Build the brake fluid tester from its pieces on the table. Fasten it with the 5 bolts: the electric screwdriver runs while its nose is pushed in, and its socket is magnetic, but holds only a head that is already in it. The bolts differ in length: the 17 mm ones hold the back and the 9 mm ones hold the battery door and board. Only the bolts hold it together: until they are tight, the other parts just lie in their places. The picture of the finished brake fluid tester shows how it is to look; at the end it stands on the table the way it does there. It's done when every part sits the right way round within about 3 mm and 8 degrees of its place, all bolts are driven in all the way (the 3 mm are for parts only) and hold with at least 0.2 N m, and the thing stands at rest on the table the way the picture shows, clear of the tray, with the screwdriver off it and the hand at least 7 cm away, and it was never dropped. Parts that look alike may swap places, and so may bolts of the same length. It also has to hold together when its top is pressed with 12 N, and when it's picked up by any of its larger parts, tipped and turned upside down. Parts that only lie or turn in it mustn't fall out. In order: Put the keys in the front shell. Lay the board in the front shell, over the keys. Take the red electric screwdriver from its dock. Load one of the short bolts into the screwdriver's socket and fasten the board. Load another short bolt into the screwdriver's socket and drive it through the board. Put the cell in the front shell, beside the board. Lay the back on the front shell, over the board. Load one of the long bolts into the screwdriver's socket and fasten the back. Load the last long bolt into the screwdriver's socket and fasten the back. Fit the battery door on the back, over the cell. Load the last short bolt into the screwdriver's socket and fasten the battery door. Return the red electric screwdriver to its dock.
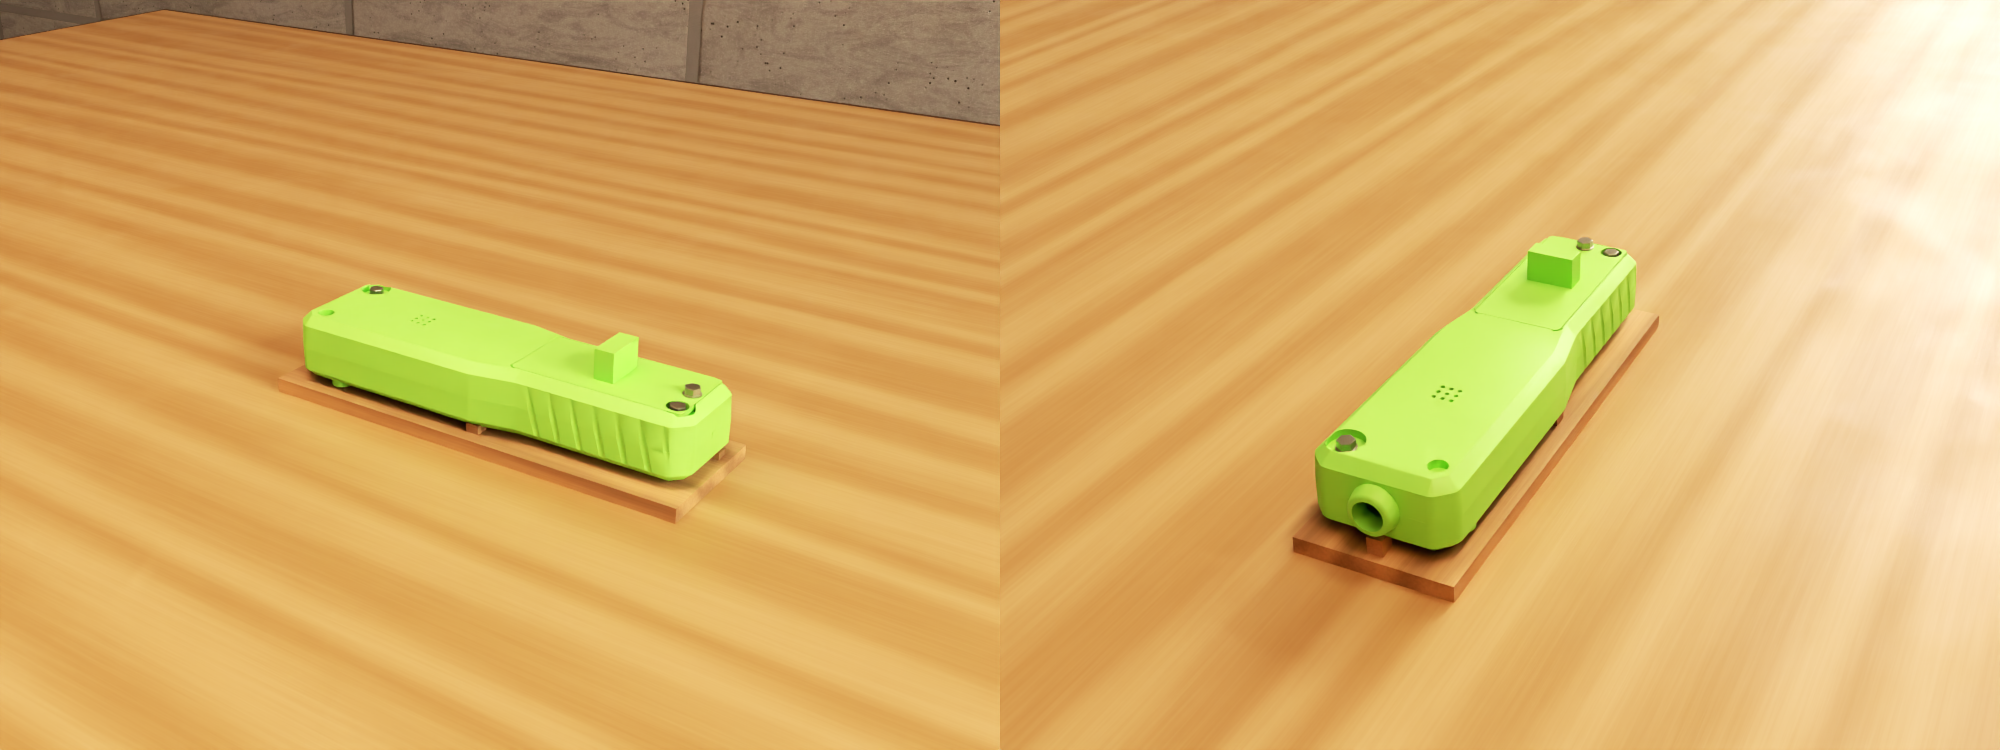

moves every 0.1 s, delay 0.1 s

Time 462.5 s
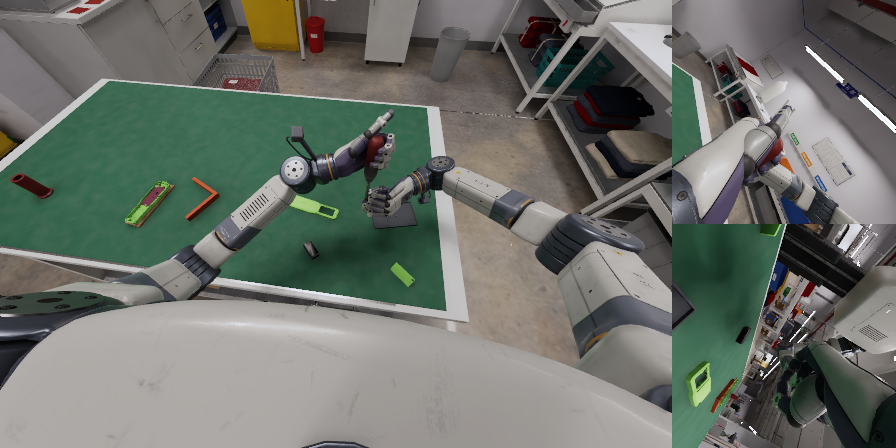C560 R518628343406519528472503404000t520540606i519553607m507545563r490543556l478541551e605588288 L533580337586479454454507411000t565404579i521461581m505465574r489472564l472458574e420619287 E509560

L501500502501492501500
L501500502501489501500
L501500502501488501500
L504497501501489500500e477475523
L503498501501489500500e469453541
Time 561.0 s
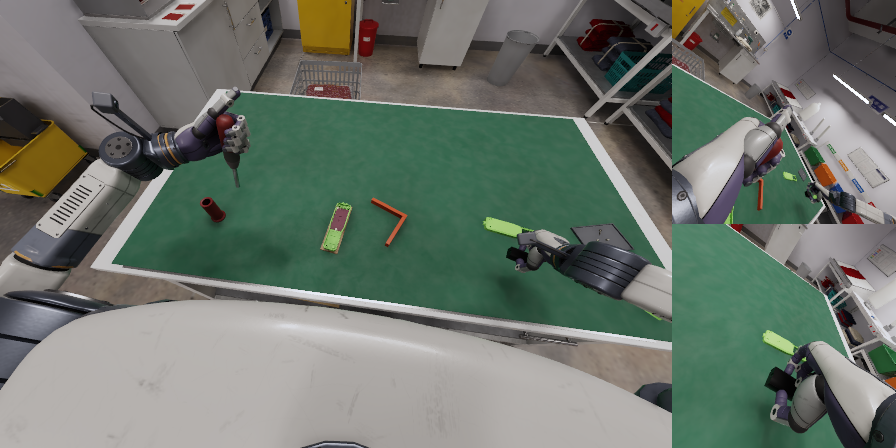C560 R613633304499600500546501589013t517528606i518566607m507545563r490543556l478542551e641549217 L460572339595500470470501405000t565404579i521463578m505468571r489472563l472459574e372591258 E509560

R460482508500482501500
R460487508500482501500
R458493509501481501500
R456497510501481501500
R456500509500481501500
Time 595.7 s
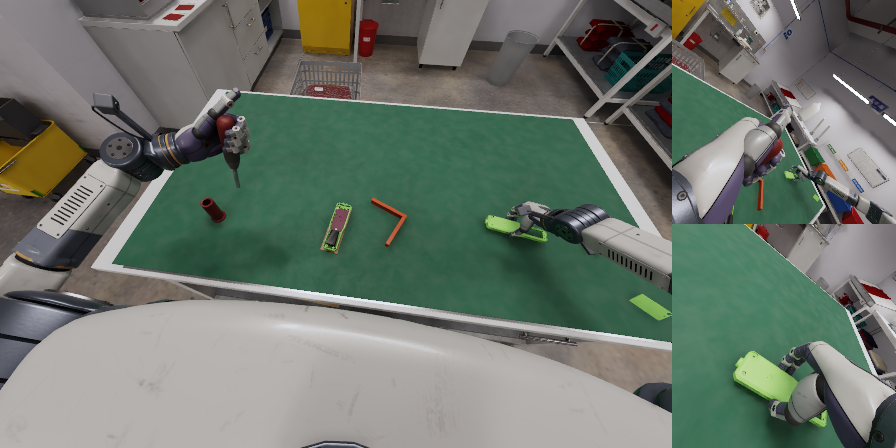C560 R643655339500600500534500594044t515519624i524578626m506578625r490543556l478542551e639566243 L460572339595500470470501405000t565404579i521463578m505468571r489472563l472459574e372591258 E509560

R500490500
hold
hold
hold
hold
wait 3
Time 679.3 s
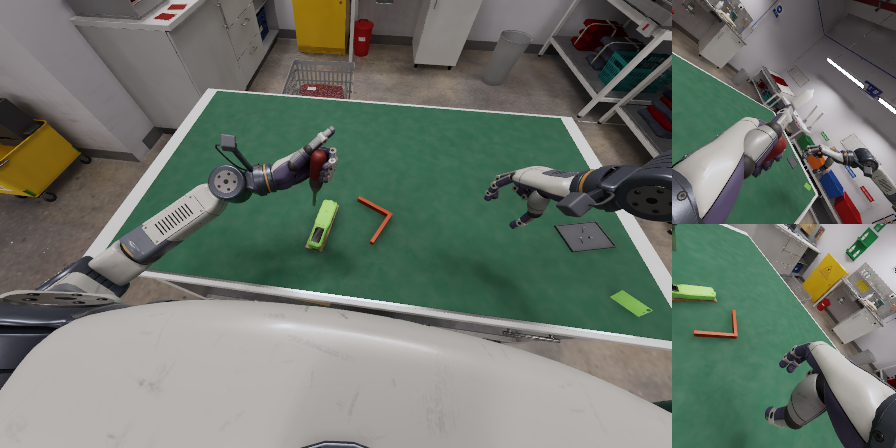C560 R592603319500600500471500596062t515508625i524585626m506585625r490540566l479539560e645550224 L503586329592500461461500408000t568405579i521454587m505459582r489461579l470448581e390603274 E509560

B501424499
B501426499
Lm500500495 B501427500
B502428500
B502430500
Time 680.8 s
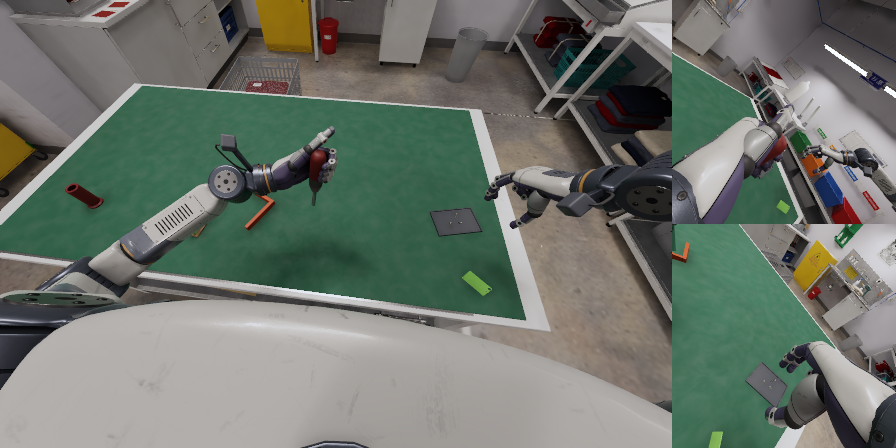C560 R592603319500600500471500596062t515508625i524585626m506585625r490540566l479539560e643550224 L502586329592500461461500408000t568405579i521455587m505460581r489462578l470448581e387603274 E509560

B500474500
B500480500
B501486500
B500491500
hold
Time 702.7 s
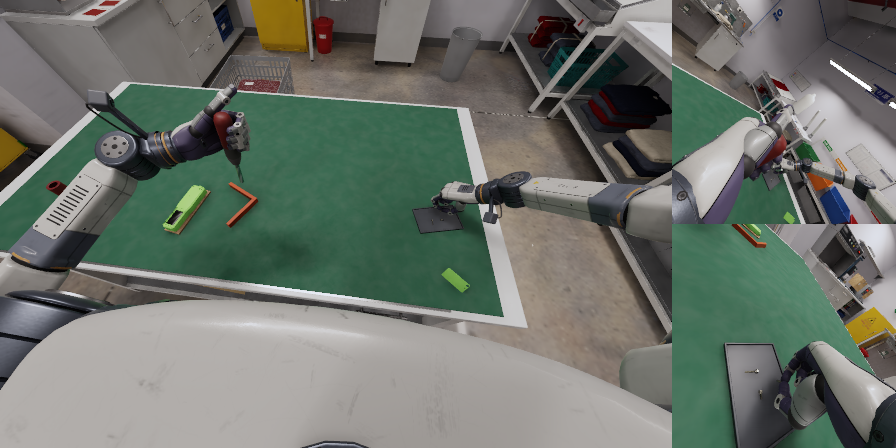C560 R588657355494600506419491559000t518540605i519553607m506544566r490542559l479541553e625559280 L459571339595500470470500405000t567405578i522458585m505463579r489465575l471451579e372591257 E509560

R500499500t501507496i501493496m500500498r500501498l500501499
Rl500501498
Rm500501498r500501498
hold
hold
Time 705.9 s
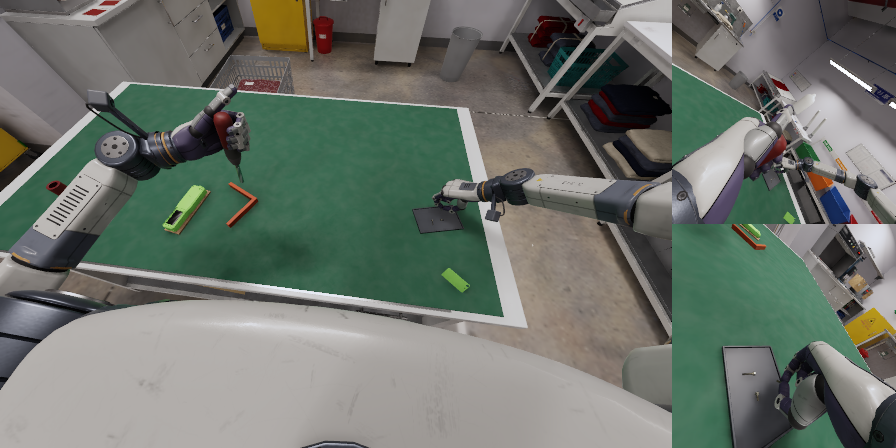C560 R588655355495600507418492557000t518540605i519553607m506545563r490543556l478542551e625556279 L459571339595500470470500405000t567405578i522458585m505463579r489465575l471451579e372591257 E509560

R498485495502494498500
R498482494503492498500
R497479493504490498500
R496478491504488497500e508490489
R495477490505486497500 Le501498499
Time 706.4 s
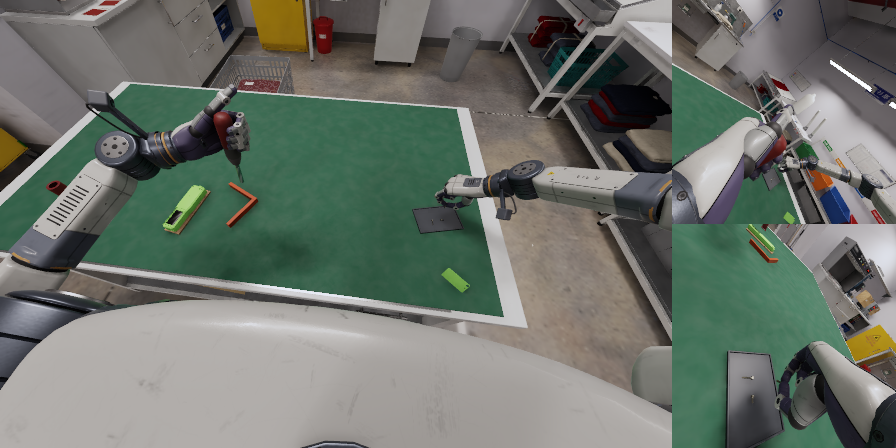C560 R587647353496599511412492546000t518540605i519553607m506545563r490543556l478542551e627551277 L459571339595500470470500405000t567405578i522458585m505463579r489465575l471451579e372591257 E509560

R494476490505485497500e508493487
R494476490506485498500 Le501496499
R494480488506485498500
R494476490507485498500
R494481489506485498500
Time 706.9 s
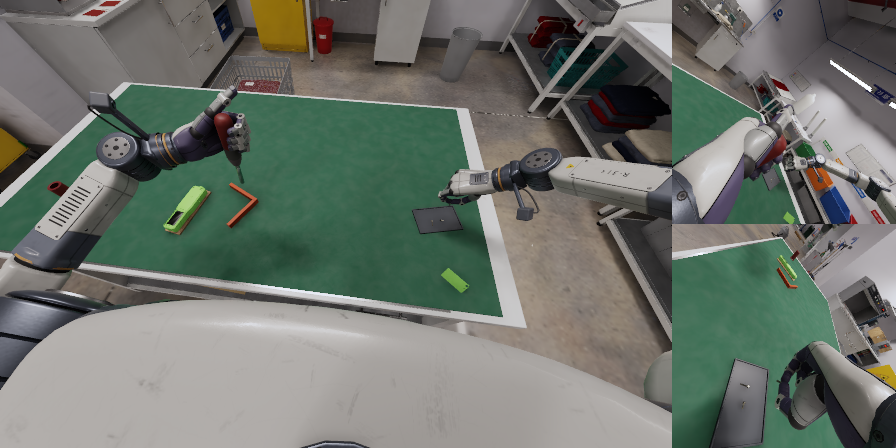C560 R584635347497598522402493518000t518540605i519553607m506545563r490543556l478542551e632547269 L459572339595500470470500405000t567405578i522458585m505463579r489465575l471451579e373592257 E509560

R494481490507485499500
R492484491507486500500
R490486492508486500500
R488489494509486500500
R487491495509486500500
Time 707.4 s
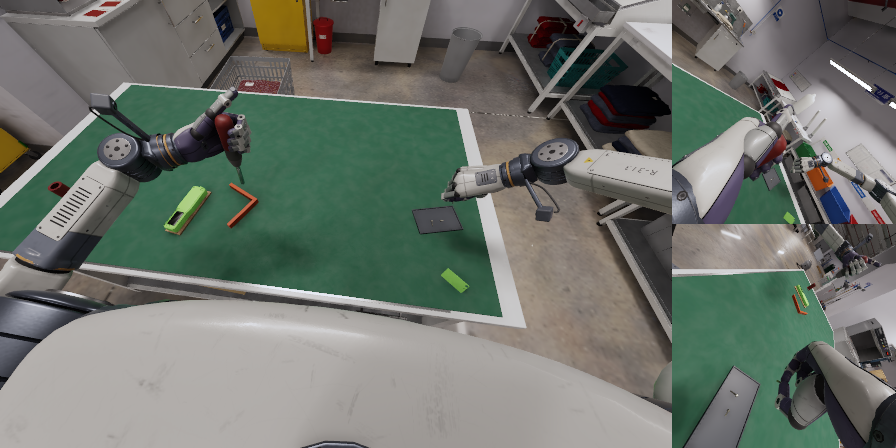C560 R580627343492594532400494494000t518540605i519553607m506545563r490543556l478542551e634545265 L459572339595500470470500405000t567405578i522458585m505463579r489465575l471451579e373592257 E509560

R485494496510486501500 L502500501
R484496496510487502500 L503502503499499501500
R483498497510488503500 L506504505498499501500
R483499499510488503500 L509506508497498500500
R482500499510488503500 L513507511496497500500
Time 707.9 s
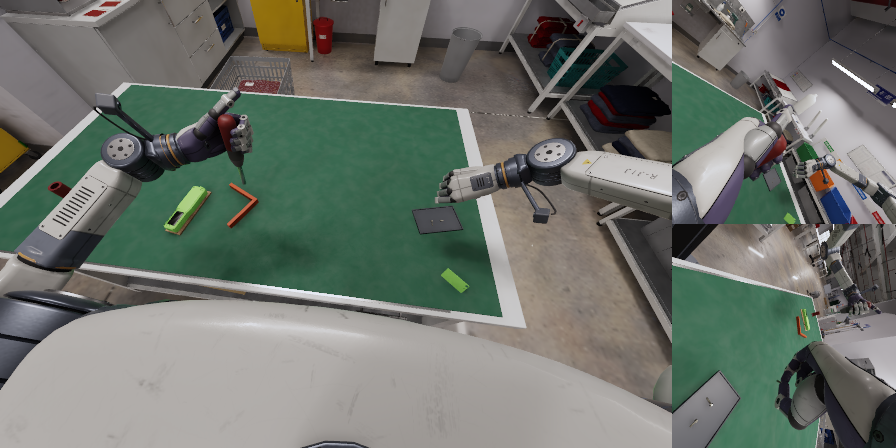C560 R571624341480586547406495467000t518540605i519553607m506545563r490543556l478542551e634548264 L461573340596500471471498404000t567405578i522458585m505463579r489465575l471451579e373592259 E509560

R482501499511487504500 L517510514495496500500
R482501499511487504500 L522511516494496500500
R483502499510488505500 L527512517493495499500
R482501499510488506500 L532512518493495499500
R483501498510487506500 L536512519494495499500
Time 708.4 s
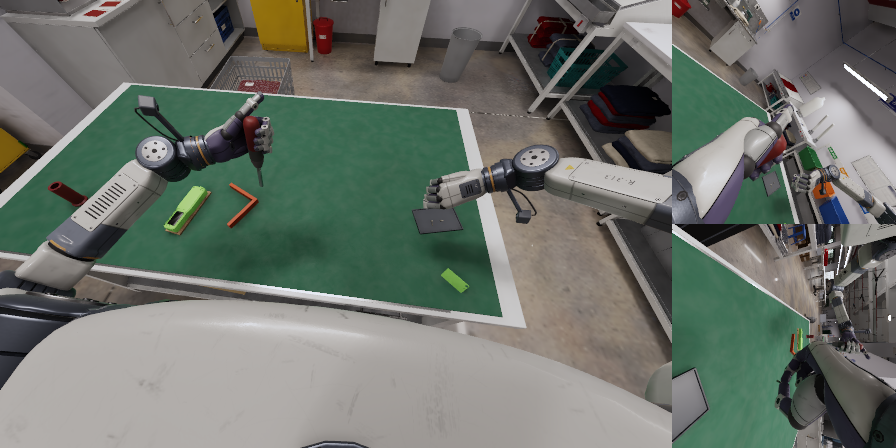C560 R562623341464576555414497448000t518540605i519552607m506545563r490543556l478542551e634553265 L471578348597495477477490403000t567405578i522458585m505463579r489465575l471451579e376593266 E509560

R483500498510487506500 L539510518495495499500e512501531
R483500499509488506500 L540507516496495499500i500500493m500499494
R483500500509488507500 L541504512497496499500r500500496
R482500500508487508500 L542502508498497498500
R483501500508487508500 L542500504500499498500e515493531
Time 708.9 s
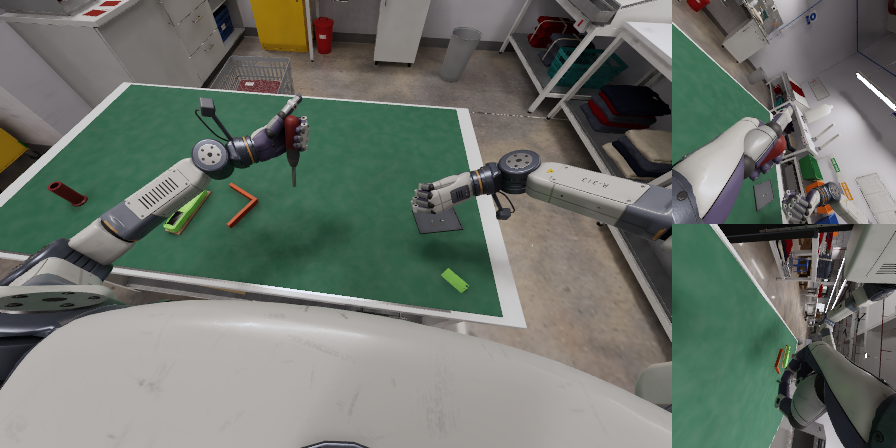C560 R552623341444561556428499430000t518540606i519552607m506545563r490543556l478542551e631559269 L491582357598490485483482403000t567405578i521458585m505463579r489465575l471451579e383595281 E509560

R482500500508488508500 L543498501501500498500r500500496e516490533
R482500500507488508500 L543496496503501497500e517489532
R482500500507488508500 L542496491504503497500m501499494e519493528
R482500500507488509500 L539497486505505497500
R482501501506488509500 L536497482506507497500i500500493e531529503
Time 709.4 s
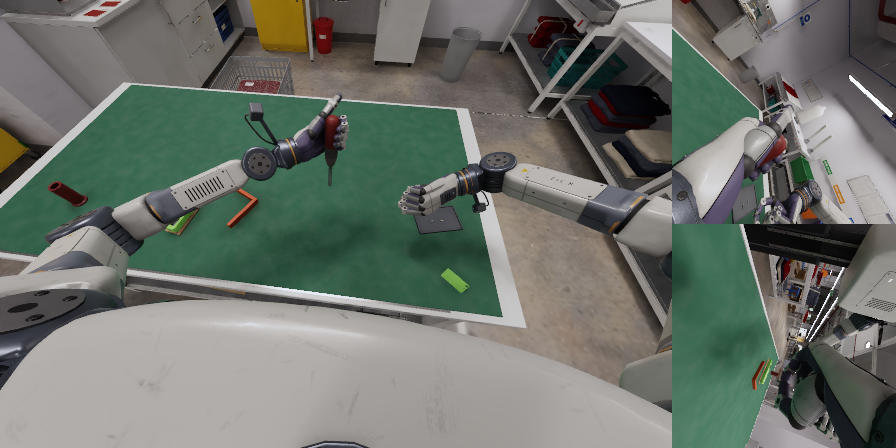C560 R541622341423542547448500415000t518540606i519552607m506545563r490543556l478542551e625568276 L515581355597484482480487403000t567405578i521459585m505464578r489466574l471451579e395594298 E509560

R483501501505488509500 L530498479506509498500m500499494r500500496e535541491
R483501501505489509500 L525499477506510498500e533538487
R486501500504490507500 L519500478505510499500
R488500500503492506500 L514501479505509499500i501500493r500500496
R490500501502493505500 L509501482504508499500
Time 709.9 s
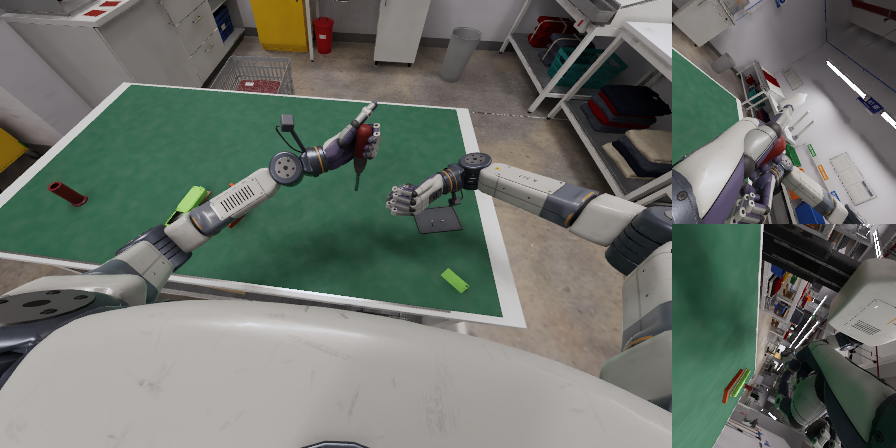C560 R532622340410526534466501406000t518540606i519552607m506545563r490543556l478542551e617575284 L529581343592483465464497407000t567405578i521459584m505464578r489466574l471451579e410611293 E509560

R492501500502494505500 L506502485503507500500
R494500500501496504500 L503501490502506501500m500499494
R496500500501498502500 L502501493502504501500r500500496
R497500500500499501500 L501500496501502500500l501501499
Li500500493
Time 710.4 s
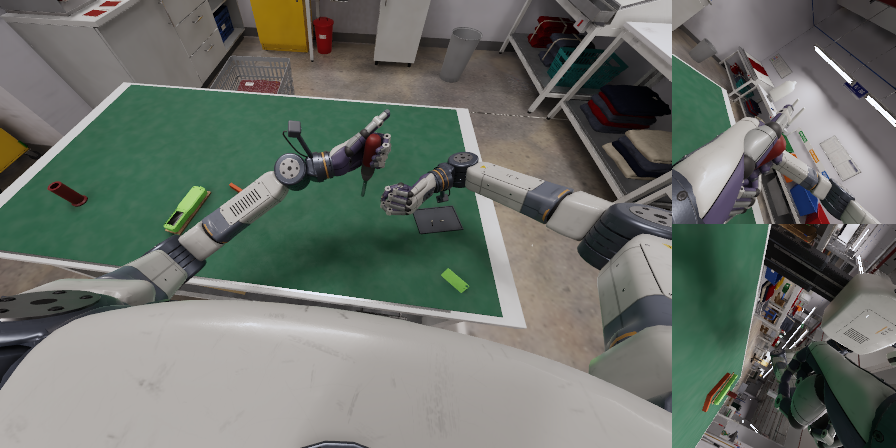C560 R529622340406519527473502404000t518540606i519552607m506545563r490543556l478542551e613577286 L531581337588484455455502411000t567405578i521459584m504465578r489466573l471451579e414614290 E509560

Lm501499494
Lr500500496l500501499
hold
Lm500499494
Lr500500496l500501499
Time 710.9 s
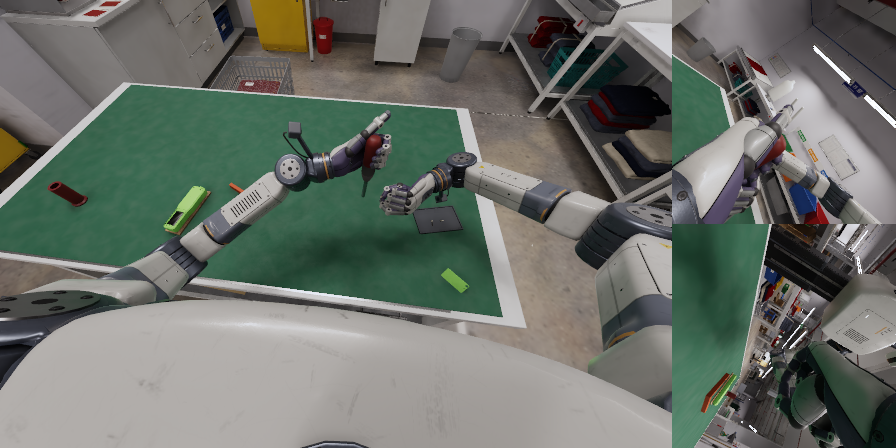C560 R529622340405519527473501404000t518540606i519552607m506545563r490543556l478542551e613577286 L531581337588484455454502411000t567405578i521460584m505465577r489467573l471452578e414614290 E509560

hold
Li501500493m500499493
Lr500500496l500501499
hold
hold
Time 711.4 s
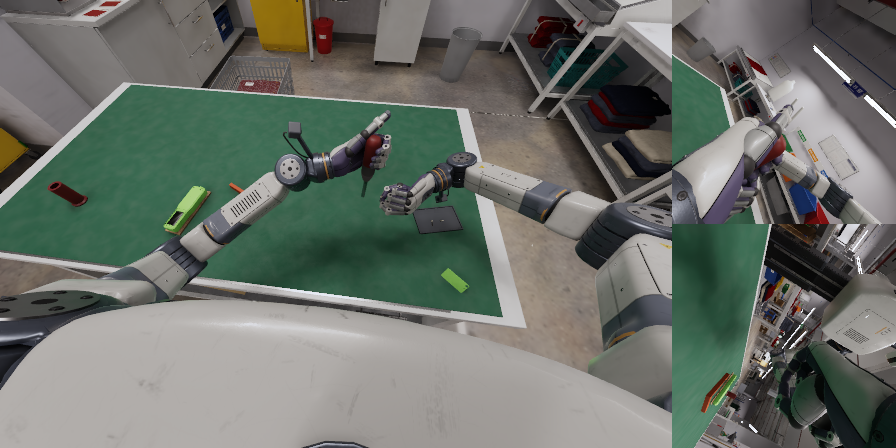C560 R529622340406519527473501404000t518540606i519552607m506545563r490543556l478542551e613577286 L531581337588484455455502411000t567404578i521461584m504466577r489468572l471453578e414614290 E509560

Li500500493r500500496l500501499
hold
hold
Lr500500496l500501499
hold
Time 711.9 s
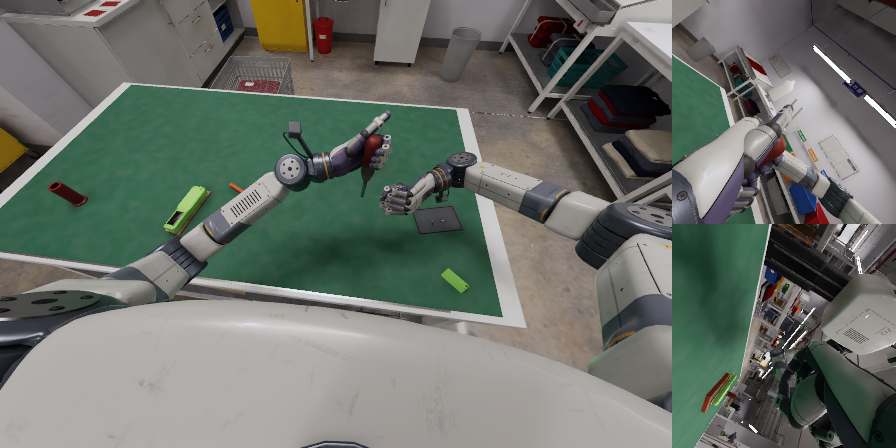C560 R529622340406519527473501404000t518540606i519552607m506545563r490543556l478542551e613577286 L531581337588484455455502411000t567404578i521461583m504466576r489468572l471453578e414614290 E509560

hold
hold
Lr500499496l500501499
hold
hold
hold
hold
hold
hold
hold
hold
hold
hold
hold
hold
hold
hold
hold
hold
hold
hold
hold
hold
hold
hold
hold
hold
hold
hold
hold
hold
Ri501494497
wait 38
Rt501508495
hold
hold
hold
hold
hold
hold
hold
hold
hold
R498501500
R495502501
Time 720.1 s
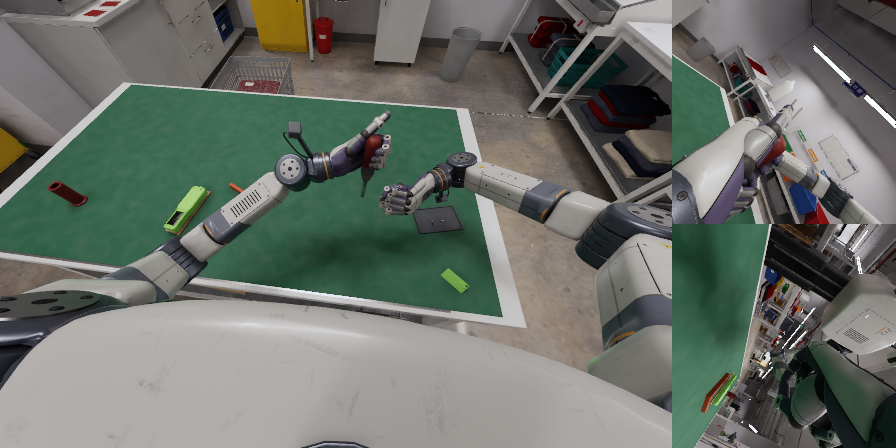C560 R529622340406519527473501404000t518540606i519552607m506545563r490543556l478542551e613578287 L531581337588484455455502411000t567404578i521461583m504466576r489468571l471454577e414614290 E509560

R489505502
R485507504
R482509504
R482509505e486503510
R482508505
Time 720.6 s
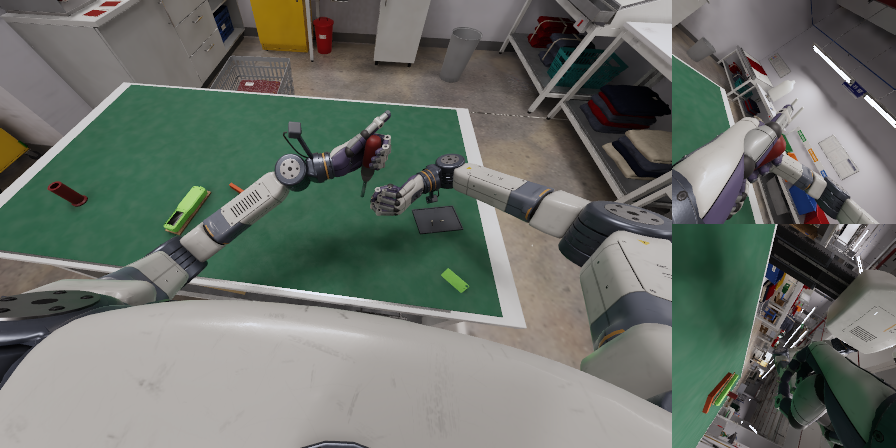C560 R521626342405519527473501404000t518540606i519552607m506545563r490543556l478542551e607580290 L531582337588484455455502411000t567404578i521461583m504466576r489468571l471454577e414615290 E509560

R484505504
R487503503
R491501502
hold
R499500500
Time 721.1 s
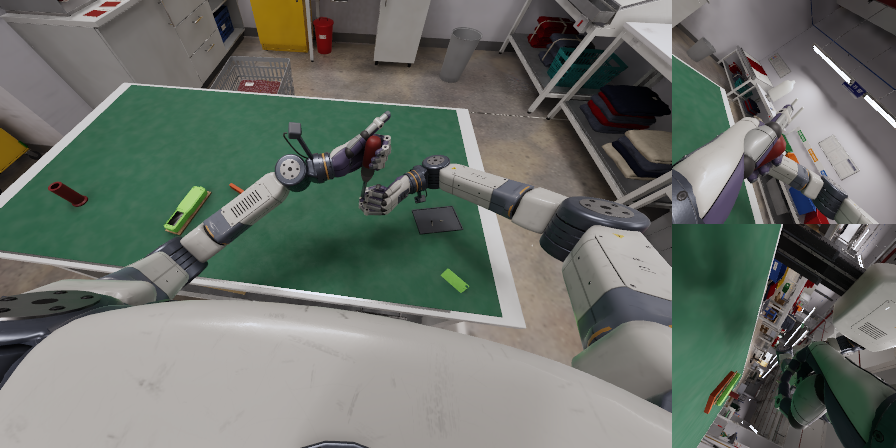C560 R515628344405519527473501404000t518540606i519552607m506545563r490543556l478542551e603582293 L531582337588484455454502411000t567404578i521461583m504466576r489468571l471454577e414615290 E509560

hold
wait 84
R501500500500503500500
R501499499499506501500
R502499498498508502500
R503498499498508502500
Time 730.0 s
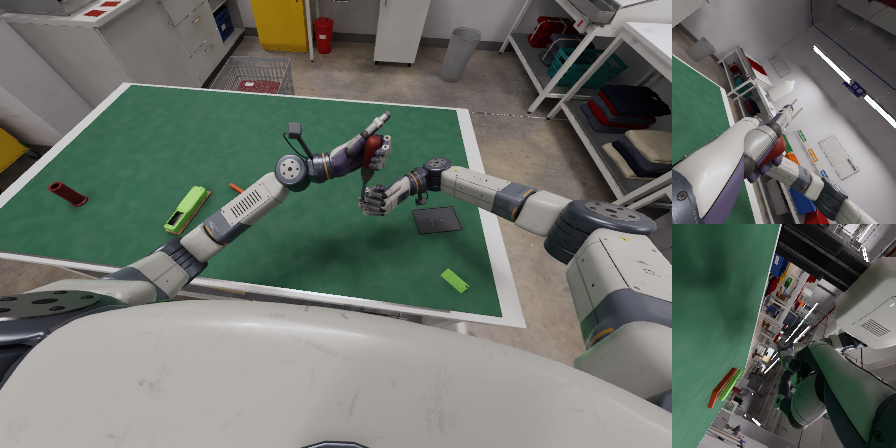C560 R516628344407518533466500406000t518540606i519552607m506545563r490543556l478542551e606582290 L531582337588484455455502411000t567404578i521461583m504466576r489468571l471454577e414615290 E509560

R502498500499507502500
R501498500
hold
hold
R500499500
R500498500
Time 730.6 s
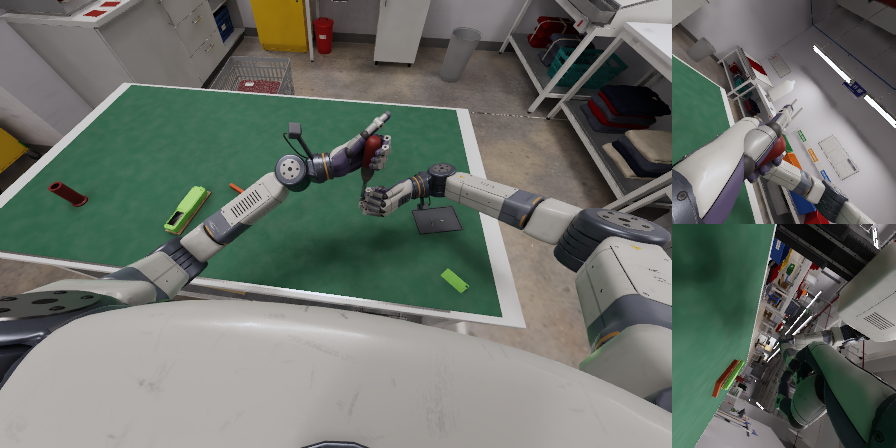C560 R516627344409517538461498408000t518540606i519552607m506545563r490543556l478542551e609583288 L531582337588484455455502411000t567404578i521461583m504466576r489468571l471454577e414615290 E509560

hold
hold
hold
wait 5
R500499499
hold
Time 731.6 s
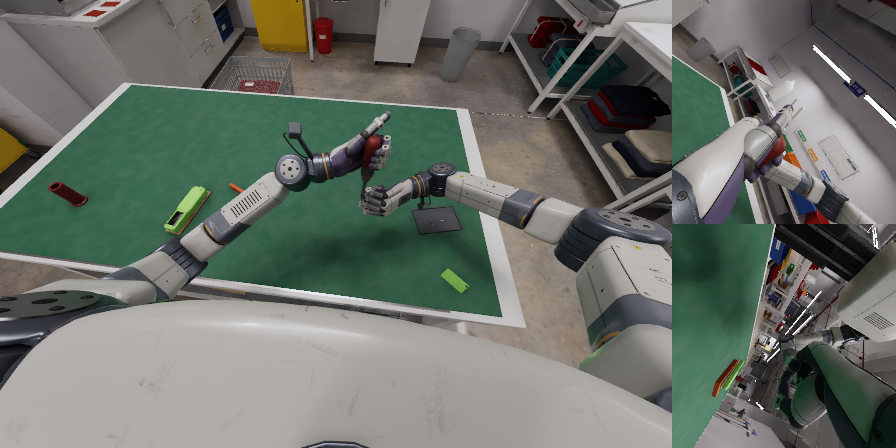C560 R516626344409517538461498408000t518540606i519552607m506545563r490543556l478542551e609583288 L531582337588484455454502411000t566404578i521461583m504466576r489468571l471454577e414615290 E509560

hold
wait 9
R500501499
R500502499
hold
Rt502508495 Li501500493
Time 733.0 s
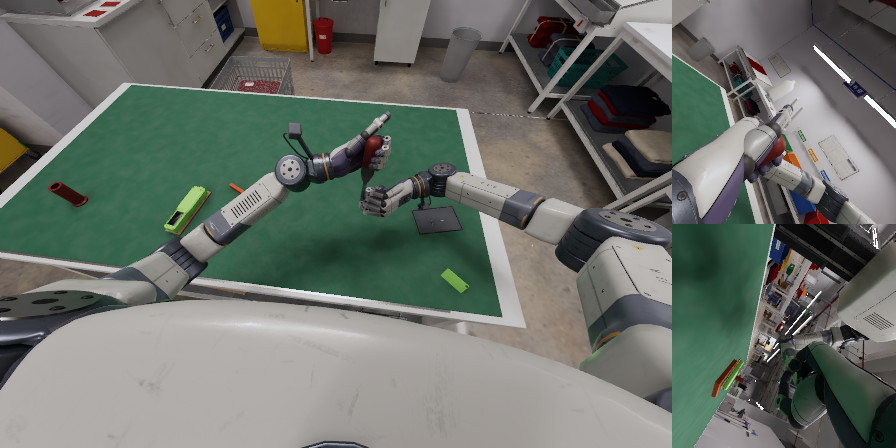C560 R516627344409517538461498408000t517540606i519553608m506545563r490543556l478542551e609583287 L531582337588483455455502411000t566404578i521461583m504466576r489468571l471454577e414615290 E509560

hold
hold
Lm501498493
hold
hold
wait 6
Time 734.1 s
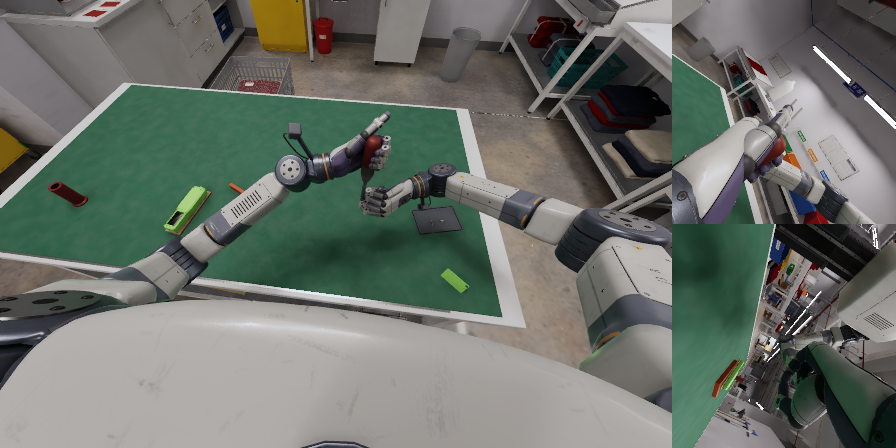C560 R516627344409517538461498408000t518540606i519552608m506545563r490543556l478542551e609583287 L531582337588483455455502411000t566404578i521462583m505466576r489468571l471454577e414615290 E509560

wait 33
R499500500
hold
R500499500 Lm500498493
R500499500t501505497i501496498 Ll500501499
R500499500t500501500i500499500
R500499500t500498500i500502500
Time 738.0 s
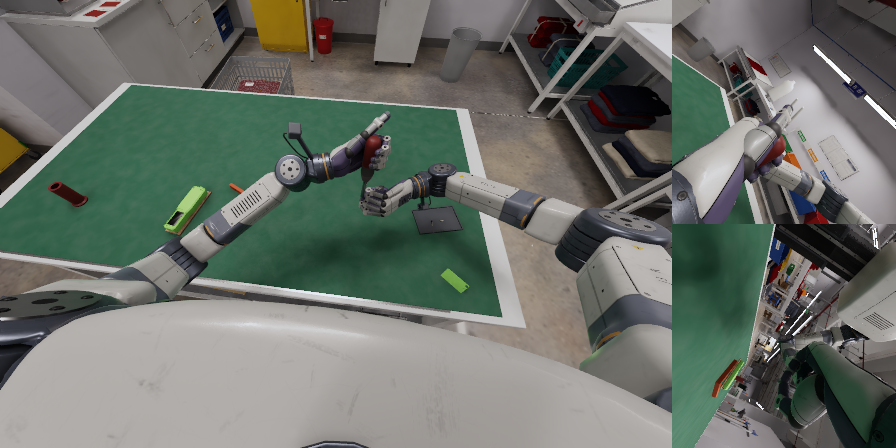C560 R516626344409517538461498408000t518540606i519552608m506545563r490543556l478542551e609583288 L531582337588483455455502411000t566404578i521462583m505467576r489468571l471454577e414615290 E509560

Rt500496500i499504500
Li500500493l500501498
Rt500498500i500504500m500500502r500498503l501498502
Ri500502500m500498507r500499503l500499503
Rm500498507r500498506l500498506 Lm501498493r500499496
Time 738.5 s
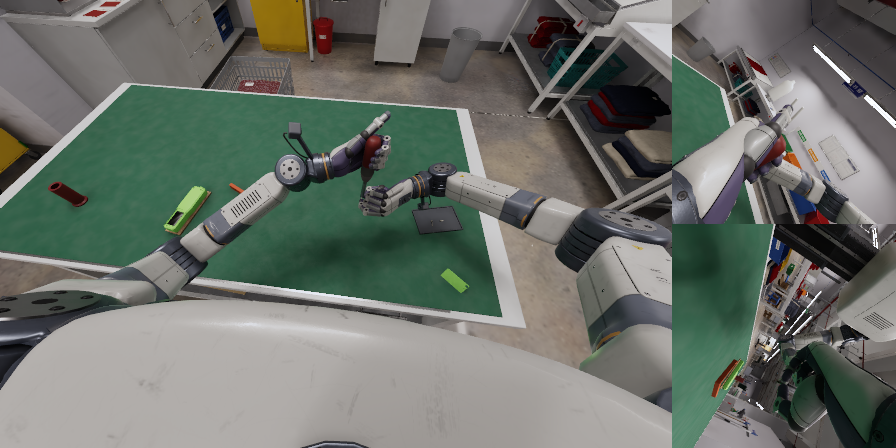C560 R516626344409517538461498408000t518536606i519557608m506545564r490542558l479541552e609582288 L531582337588484455455502411000t566404578i521462583m505467575r489468571l471455577e414615290 E509560

Rt500498501i500502500m500499507r500499504
Rm500500505l500500502
Rt499496500i499504500m500500502r500500502l500500502 Li501500493
Rt500497500m500500502 Lm500498493
Rt500498500r500499503l501499502
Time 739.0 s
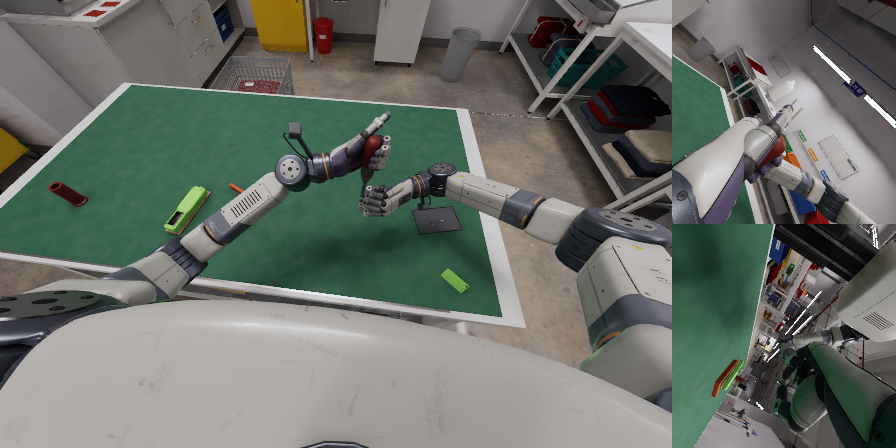C560 R516626344409517538461498408004t517533606i518561608m506543573r490541563l478540558e609582288 L531582337588484455455502411000t566404578i521462583m505467575r489469571l471455577e414615290 E509560

Lr500499496
R500499499l500500501
R501499499
R504499498
R508498497
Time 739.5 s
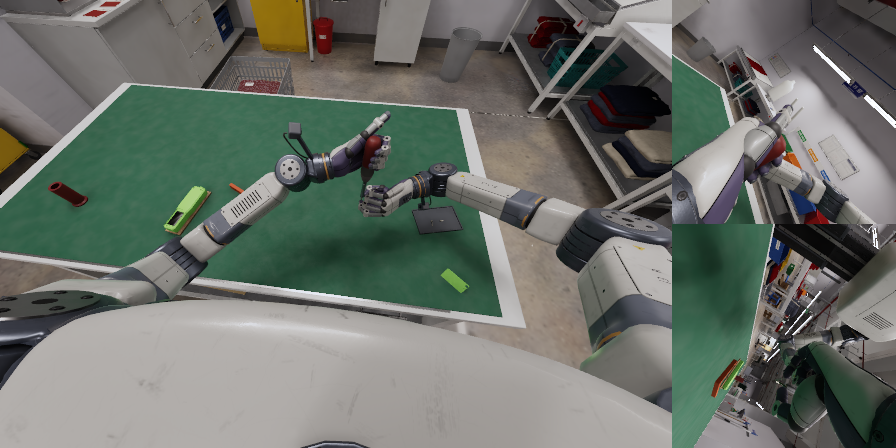C560 R517626344409517538461498408006t518532606i518562608m506543574r490540566l479539560e610582287 L531582337588484455455502411000t566404578i521462583m505467575r489469571l471455577e414615290 E509560

R513497494
R519497492
R520497491 L501500498
R517497492 L501500496500501501500
R510497497500501500500t499490500i499509500 L503502489500502500500
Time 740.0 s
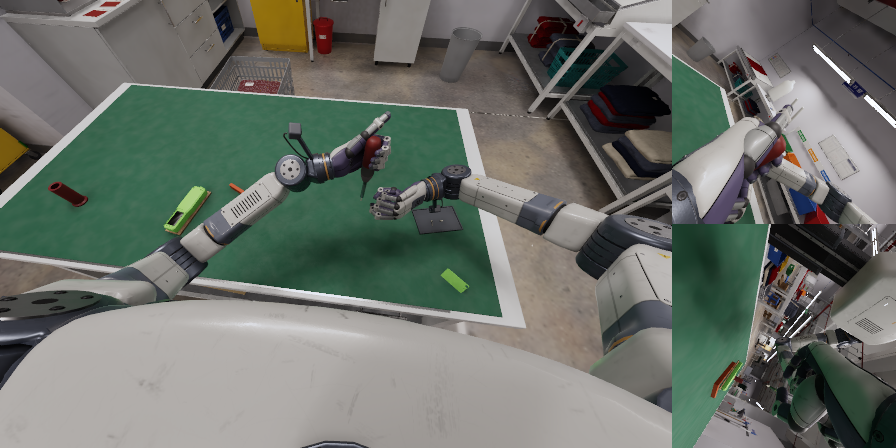C560 R525625340409517539461498408006t518532606i518562608m506543574r490540566l479539560e615580282 L531582336588484454454502411000t566404578i521462583m505467575r489469571l471455577e414615290 E509560

R502496505501503501500t497482505i497520506 L505505479501504500500e499505494
R495493515502506502500t498481513i497527516 L508508469501506500500
R490488525504510503500t499474517i499533514 L509509462501507499500
R488484533506514504500t500474510 L511510458500507499500i500499492e502510484
R489482539506517504500t501481502i502504501 L511510457499507499500i500499492m501498493
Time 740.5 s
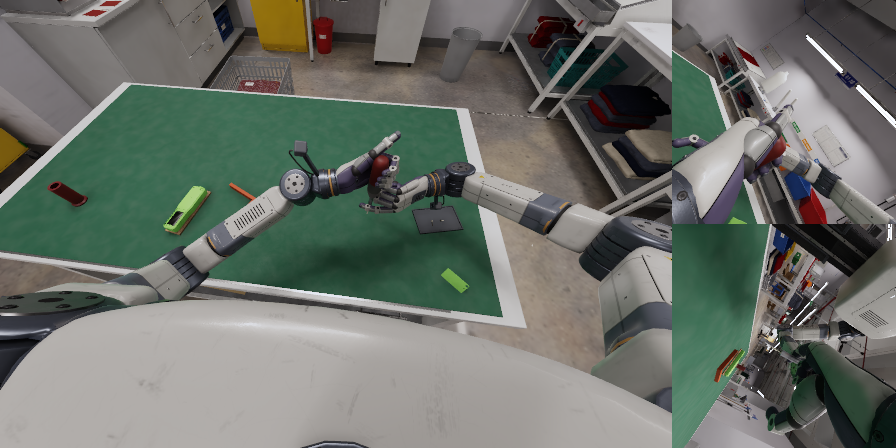C560 R523620347414512549450500413069t515498624i517620617m506543574r490540566l479539560e615581282 L535585322583486446447507416000t567405579i521463583m504467575r489469571l471455577e415619285 E509560

R493476549506520505500t500492499i499485507e493501507 L512509455494508499500e500507487
R492471556506521505500t499496499i497472513 L514509457487507498500i501499490
R500500500500500500500t499501500i493458521 L500500500500500500500r501499495
R500504492498497499500t500502501i490443533 L500499502497499498500
Ri492461518 L502500501489496495500
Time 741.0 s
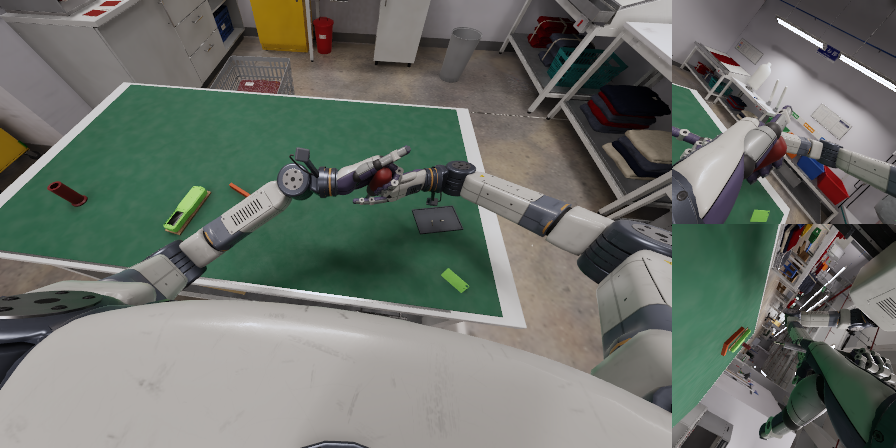C560 R523618351418507557443503418069t515490623i517605624m506543574r490540566l479539560e616582281 L534587319580508440440524423000t564403579i521464583m505468575r489469571l471455577e414616288 E509560

Ri496490503
Ri496489503
Ri496486503m500501501
Ri496482504
Ri496483504m499502502
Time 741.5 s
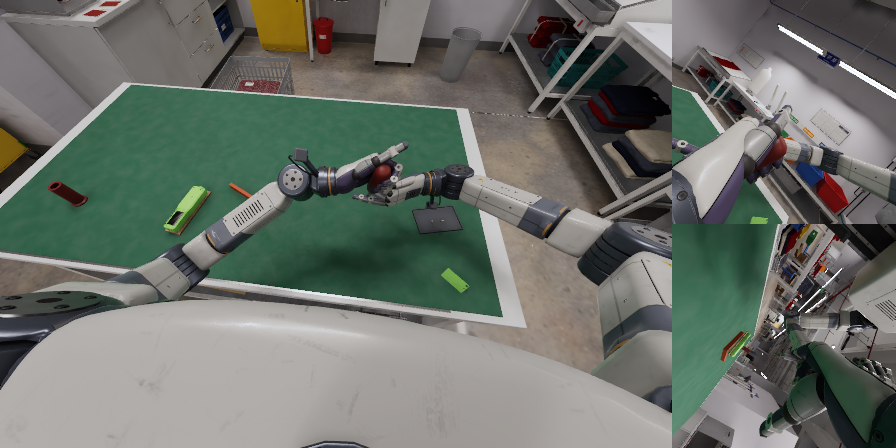C560 R522619351419507558442502419068t515491624i516606623m507543574r490540566l479539560e616583280 L534586319580504440441523422000t565404579i521464583m505468575r489469571l471455577e415617287 E509560

Ri497483504
Ri497482504 L502502494
hold
hold
Ri496482504m500503502
hold
R500496507m500503503
hold
Ri497481504
Rm499503504
hold
hold
Rm500503504
hold
hold
Rm500504504
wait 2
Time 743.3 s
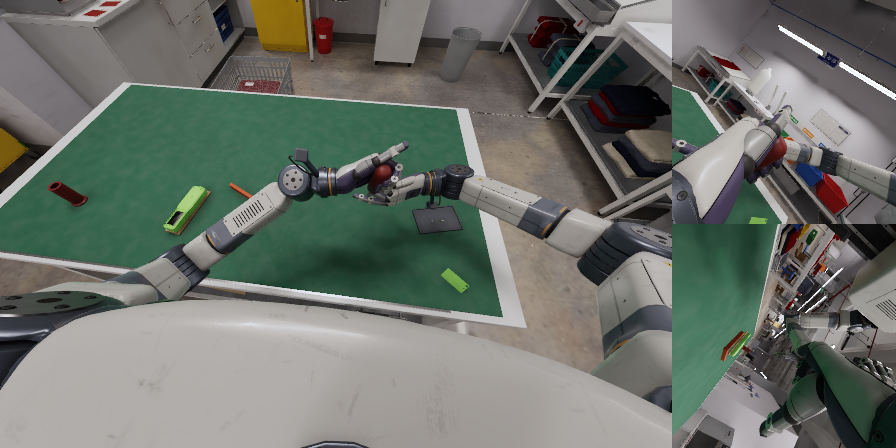C560 R522619351419507558442502419069t515491624i515607623m507544574r490540566l479539560e616583281 L534586319580503440441523422000t565404579i521464583m505468575r489469571l471455577e415617287 E509560

Rm499504503
hold
hold
hold
hold
Rm499503504
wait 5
Rm499504503
hold
hold
hold
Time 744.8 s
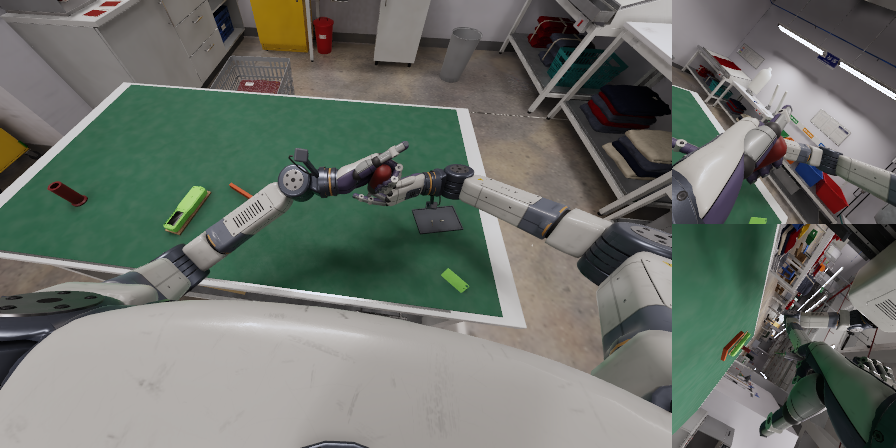C560 R522619351419507558442502419069t515491624i515607622m506544574r490540566l479539560e616583281 L534586319580503440441522422000t565404579i521464583m505468575r489469571l471455577e415617287 E509560

hold
hold
Ri496480505
hold
Rm500503504
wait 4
Ri497478505
hold
hold
hold
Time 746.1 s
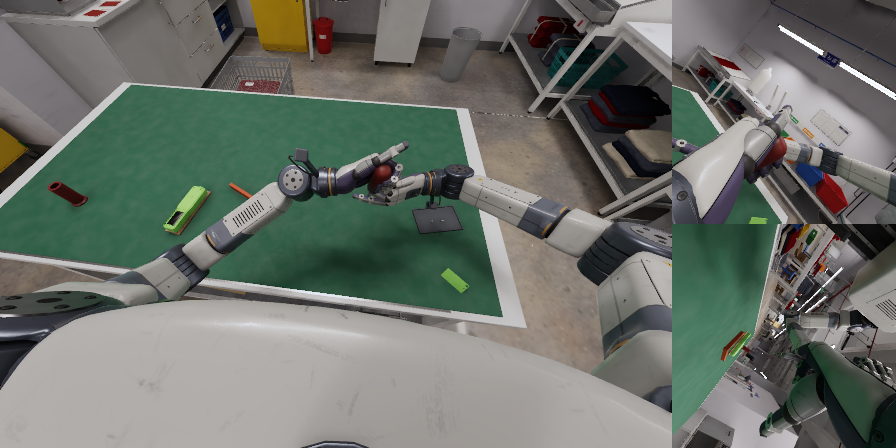C560 R522619352419507558442502419069t515491624i515607622m506543574r490540566l479539560e616583281 L534586319580503440441522422000t565404579i521464583m505468575r489469571l471455577e415617287 E509560

hold
hold
hold
hold
Rm500504503
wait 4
Rm499503504
hold
hold
hold
